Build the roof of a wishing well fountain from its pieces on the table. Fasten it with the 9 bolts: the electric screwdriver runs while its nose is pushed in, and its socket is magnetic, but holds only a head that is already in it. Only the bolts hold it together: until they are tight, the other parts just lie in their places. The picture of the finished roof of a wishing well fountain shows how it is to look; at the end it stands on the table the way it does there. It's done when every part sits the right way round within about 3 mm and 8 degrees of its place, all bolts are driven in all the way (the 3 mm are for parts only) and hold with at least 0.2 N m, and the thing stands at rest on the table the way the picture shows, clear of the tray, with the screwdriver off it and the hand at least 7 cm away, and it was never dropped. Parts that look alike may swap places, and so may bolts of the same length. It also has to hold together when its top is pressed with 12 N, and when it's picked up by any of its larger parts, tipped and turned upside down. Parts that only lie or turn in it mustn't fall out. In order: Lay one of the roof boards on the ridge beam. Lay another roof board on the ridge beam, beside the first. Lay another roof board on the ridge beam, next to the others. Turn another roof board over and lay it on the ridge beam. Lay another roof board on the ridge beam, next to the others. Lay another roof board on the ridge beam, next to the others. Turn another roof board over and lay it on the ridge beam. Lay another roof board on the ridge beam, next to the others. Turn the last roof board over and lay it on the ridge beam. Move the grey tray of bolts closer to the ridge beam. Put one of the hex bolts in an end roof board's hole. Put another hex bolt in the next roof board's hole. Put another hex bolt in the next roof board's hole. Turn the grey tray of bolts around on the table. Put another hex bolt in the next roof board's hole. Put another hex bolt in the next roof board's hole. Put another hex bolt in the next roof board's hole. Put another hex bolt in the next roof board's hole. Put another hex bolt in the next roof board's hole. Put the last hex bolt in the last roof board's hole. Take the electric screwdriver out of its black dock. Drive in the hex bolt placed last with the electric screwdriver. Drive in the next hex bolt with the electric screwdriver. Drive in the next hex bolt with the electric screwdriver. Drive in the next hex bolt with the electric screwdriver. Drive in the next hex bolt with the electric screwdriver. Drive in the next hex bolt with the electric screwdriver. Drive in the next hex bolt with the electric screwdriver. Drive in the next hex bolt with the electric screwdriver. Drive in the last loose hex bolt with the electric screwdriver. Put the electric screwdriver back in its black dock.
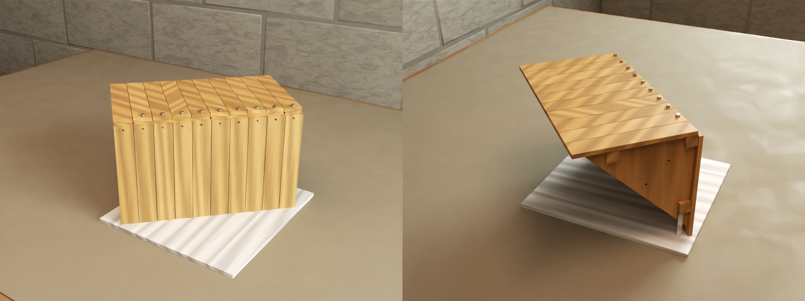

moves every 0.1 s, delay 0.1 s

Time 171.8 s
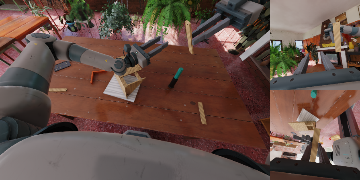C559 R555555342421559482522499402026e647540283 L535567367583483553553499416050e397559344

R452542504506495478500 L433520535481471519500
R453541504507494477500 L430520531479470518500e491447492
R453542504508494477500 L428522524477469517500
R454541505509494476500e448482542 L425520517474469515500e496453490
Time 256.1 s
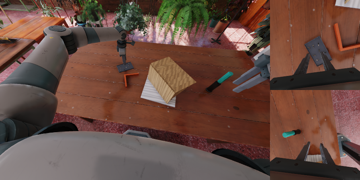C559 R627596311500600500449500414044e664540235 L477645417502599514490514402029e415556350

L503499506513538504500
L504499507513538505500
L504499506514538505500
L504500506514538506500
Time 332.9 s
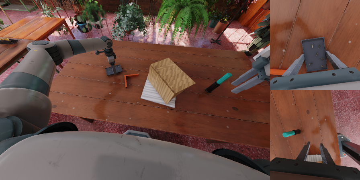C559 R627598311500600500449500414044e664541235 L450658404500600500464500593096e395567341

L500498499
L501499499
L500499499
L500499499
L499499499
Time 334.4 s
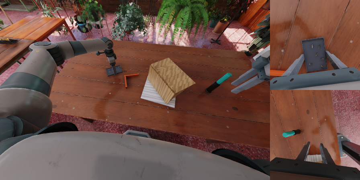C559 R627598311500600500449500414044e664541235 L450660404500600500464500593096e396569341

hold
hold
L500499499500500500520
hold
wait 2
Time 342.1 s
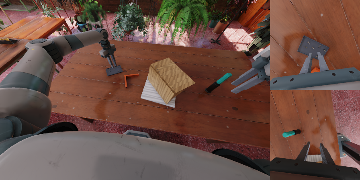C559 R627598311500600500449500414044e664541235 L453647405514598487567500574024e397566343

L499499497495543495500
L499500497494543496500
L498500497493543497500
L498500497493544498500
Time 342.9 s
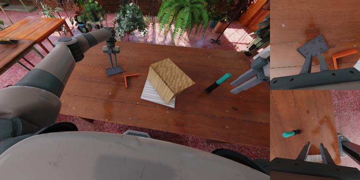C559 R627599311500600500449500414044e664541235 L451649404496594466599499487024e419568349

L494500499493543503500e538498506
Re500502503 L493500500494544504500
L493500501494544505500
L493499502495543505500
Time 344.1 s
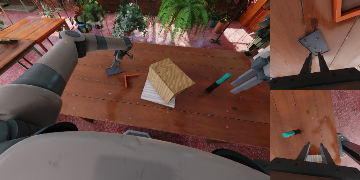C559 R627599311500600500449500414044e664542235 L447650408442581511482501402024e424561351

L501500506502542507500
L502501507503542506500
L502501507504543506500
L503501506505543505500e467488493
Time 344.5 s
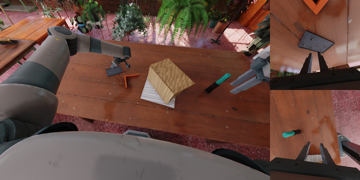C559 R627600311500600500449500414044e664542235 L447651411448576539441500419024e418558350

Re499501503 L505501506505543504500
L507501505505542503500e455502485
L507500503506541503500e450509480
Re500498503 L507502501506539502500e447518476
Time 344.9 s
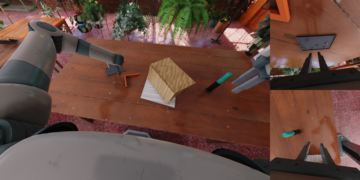C559 R627598311500600500449500414044e664540235 L450650413474570567407500464024e400554345

L506501501506534501500
L505504501505528500500
L503505501504519500500
L501509500502511500500
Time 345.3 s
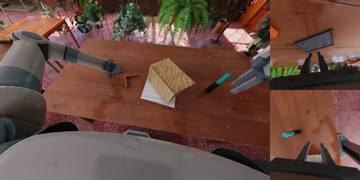C559 R627599311500600500449500414044e664541235 L452652414499565576400500498024e387558339

hold
hold
hold
hold
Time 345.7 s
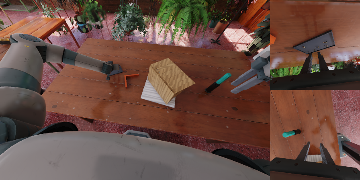C559 R627599311500600500449500414044e664541235 L452654414502565576400500503024e386559338

hold
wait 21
L500500499500500499488
L500501499
L499502500
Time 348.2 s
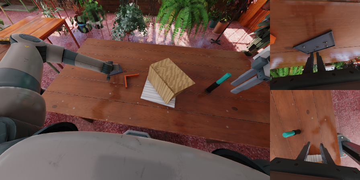C559 R627599311500600500449500414044e664541235 L452654414502565576400501502012e386560338

L499503501501499500500
L499504501
L499505500500499500500
L499505499
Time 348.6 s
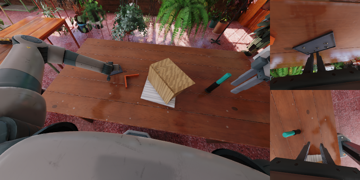C559 R627599311500600500449500414044e664541235 L452655414502564577400501502012e387561338

L499505499
L499504499
L499503499
L500502499
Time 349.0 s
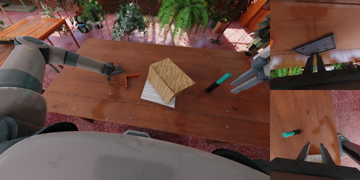C559 R627599311500600500449500414044e664541235 L452657414501565576400501501012e387562339

L500502499
hold
L499499499
hold
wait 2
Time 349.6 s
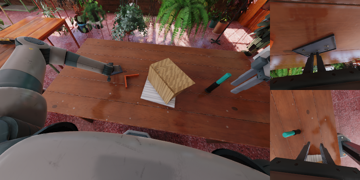C559 R627599311500600500449500414044e664541235 L452658414501565576400501501012e387562339

hold
hold
L500499500500500500488
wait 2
L499499499
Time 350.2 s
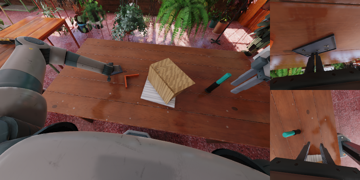C559 R627599311500600500449500414044e664541235 L452658414501565576400501501006e387562339

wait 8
L500499499
L503491497
L508480494500499500500
L517470486497494500500
L526465477492488499500
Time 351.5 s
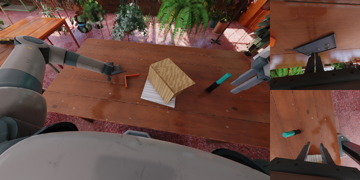C559 R627599311500600500449500414044e664541235 L453655413501565576400501501006e387561339

L534464470487480498500
L538465464482474497500
L542469460479469495500
L543471458477466493500e557480521
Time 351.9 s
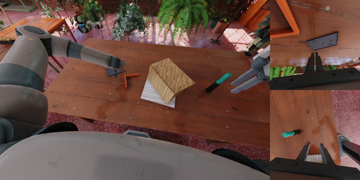C559 R627599311500600500449500414044e664541235 L463644405489574567402502481006e397553344

Re500500502 L544474457476465490500
L544475459477464487500
L544478460479464485500
L544478461481464483500e525500506
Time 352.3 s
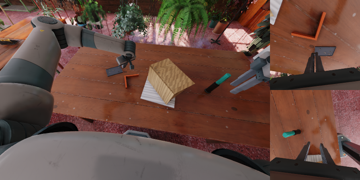C559 R627600311500600500449500414044e664542235 L479634389476591533420501439006e416548351

L544479462483464481500
L545479464485464479500
L546480466488464477500
L548481468490464476500
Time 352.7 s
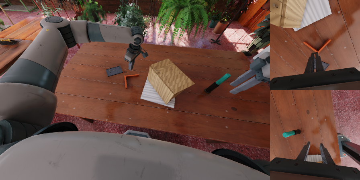C559 R627600311500600500449500414044e664542235 L493629378487599509449501414006e420550351

L549481468493465475500e491511498
L551480469495465475500
L553479468498465475500
L556478468501465475500
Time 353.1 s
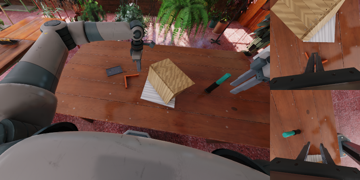C559 R627600311500600500449500414044e664542235 L510621367513599499489501401006e417552351

L556480468503467476500
L555482469504471479500
L549485473504477483500
L542489477504482487500e529508504
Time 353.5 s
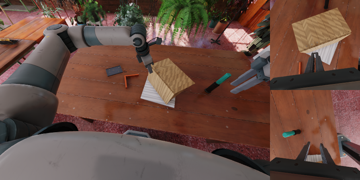C559 R627599311500600500449500414044e664542235 L531614355539591514532501405006e421557351

L533495484503489491500
L524501489502494495500
L513503494
hold
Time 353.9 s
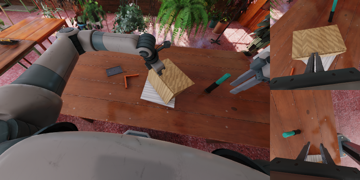C559 R627600311500600500449500414044e664542236 L542614350545586522544500410006e429560352

hold
hold
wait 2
L499499499
hold
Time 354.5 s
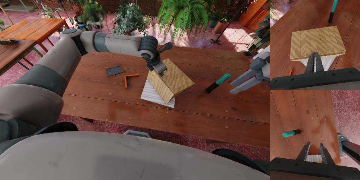C559 R627600311500600500449500414044e664542235 L543614350546586522545500410006e429560352

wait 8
L499500499
L499501499
L498503499
L498503499
L498503500
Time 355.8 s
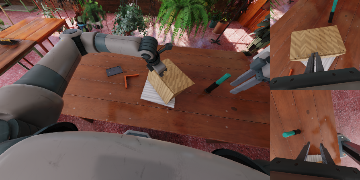C559 R627600311500600500449500414044e664542235 L543615350545586522545500410006e429561352

L499502500
L499501500
L499501499
L499501499
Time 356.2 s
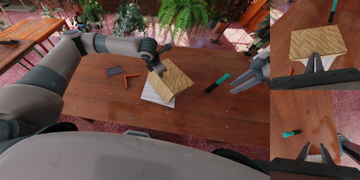C559 R627600311500600500449500414044e664542235 L543616350545586522545500410006e429561352

hold
L499500499
L499500499
L499501499
L499502499
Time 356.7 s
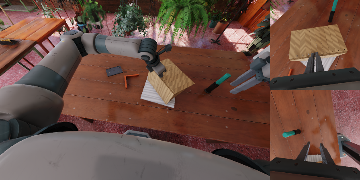C559 R627600311500600500449500414044e664542235 L543616350545586522545500410006e429562352

L499502499
L499502499
L499502499
hold
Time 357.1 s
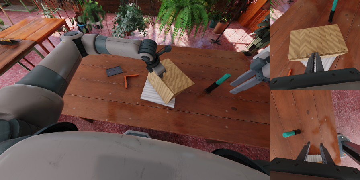C559 R627600311500600500449500414044e664542235 L543617350546586522545500410006e429563352

hold
hold
hold
hold
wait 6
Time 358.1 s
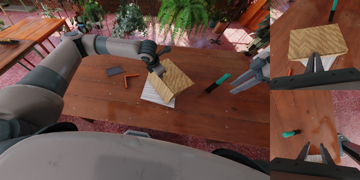C559 R627600311500600500449500414044e664542235 L543618350546586522545500410006e429563352

hold
hold
hold
hold
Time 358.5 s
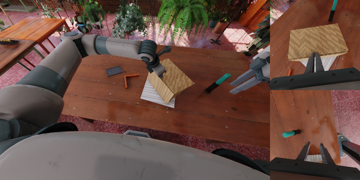C559 R627600311500600500449500414044e664542235 L543618350546586522545500410006e429563352

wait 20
L499499499500500500514
L499499499500500500506
hold
hold
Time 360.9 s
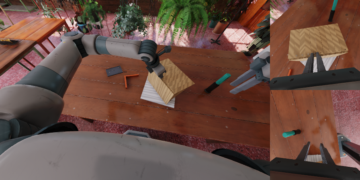C559 R627600311500600500449500414044e664542235 L543618350545586522545500410012e429563352

hold
L498497499
L498495499
L496491498
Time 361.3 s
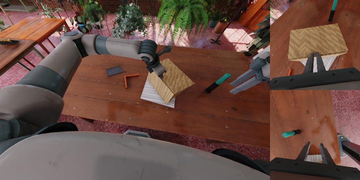C559 R627600311500600500449500414044e664542235 L543617350545586522545500410012e429563352

L494490499
L486492504500498501500
L475496510499494503500
L461503519496486506500
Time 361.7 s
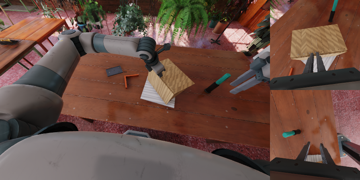C559 R627600311500600500449500414044e664542236 L539615351544587523547500412012e426561352

L450509525493479509512
L443514529491471511500e483494498
L441516529488466512500
L442517527486463512500
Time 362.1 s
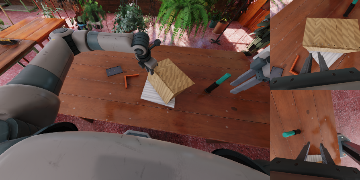C559 R627599311500600500449500414044e664541236 L524618359529592525567499426024e421559351

L445516526485462512500
L448516523483462510500
L451516521482462508500e491503497
L453515519482462505500
